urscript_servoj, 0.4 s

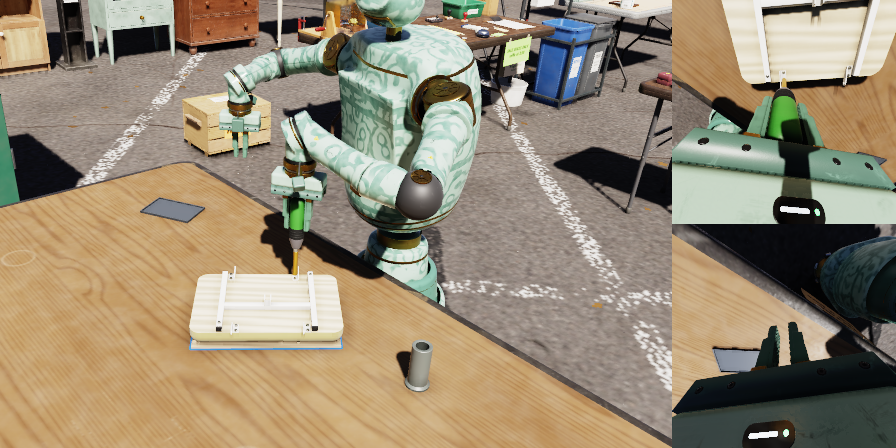R joints 34 73 -35 132 112 -116 29, 349 -332 131, -1 0 -100, -87 50 0, 14. L joints 77 48 -71 123 122 -123 -16, 413 195 173, 1 0 -100, 77 -64 1, 33. Torso joints 295. Base. Camera 963 1350 849, -43 -77 -47, -89 46 6
servoj([0.6005, 1.2696, -0.6051, 2.3030, 1.9499, -2.0256, 0.4988]) # right
rq_move(222) # right
servoj([1.3487, 0.8418, -1.2371, 2.1428, 2.1270, -2.1552, -0.2724]) # left
rq_move(178) # left
set_torso([0.295])
set_base([0.000, 0.000, 0.0000])

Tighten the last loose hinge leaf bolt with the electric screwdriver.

servoj([0.5989, 1.2724, -0.6037, 2.3053, 1.9495, -2.0230, 0.4981]) # right
servoj([1.3813, 0.8432, -1.2439, 2.1504, 2.1633, -2.1648, -0.2554]) # left
rq_move(201) # left
